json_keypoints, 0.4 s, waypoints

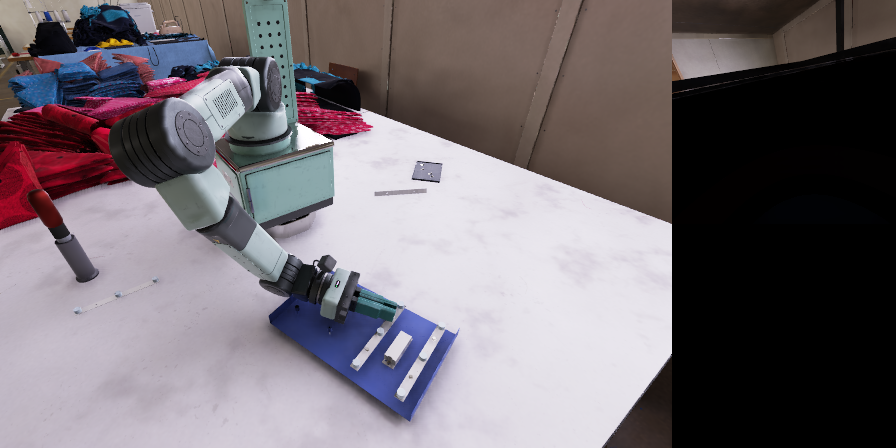R 471 -2 49, 77 61 -17, -62 78 0, 6. Camera 772 -308 553, -69 44 -58, 56 83 -3
{"arm": {"points": [378.1, -76.0, 68.8, 478.9, -12.7, 48.9, 462.6, 7.8, 48.8]}}

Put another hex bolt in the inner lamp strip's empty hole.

{"arm": {"points": [379.1, -77.2, 67.9, 479.0, -12.9, 47.4, 464.3, 5.6, 47.4]}}
